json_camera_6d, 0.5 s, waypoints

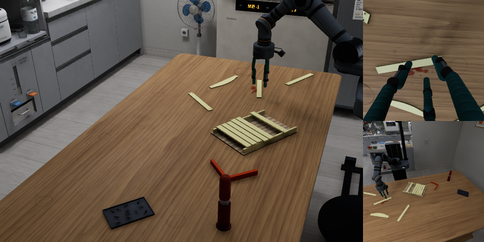R 399 -197 2125, 3 86 50, 38 45 -81, 56. Base. Camera 945, -2 -87 -49
{"arm": {"position": [0.399, -0.197, 2.125], "rotation": [0.924, -0.215, 0.317, 0.382, 0.454, -0.805], "gripper": 0.056}, "base": [0.000, 0.000, 0.000]}

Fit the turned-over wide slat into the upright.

{"arm": {"position": [0.401, -0.156, 2.153], "rotation": [0.935, -0.195, 0.295, 0.353, 0.456, -0.817], "gripper": 0.056}, "base": [0.000, 0.000, 0.000]}
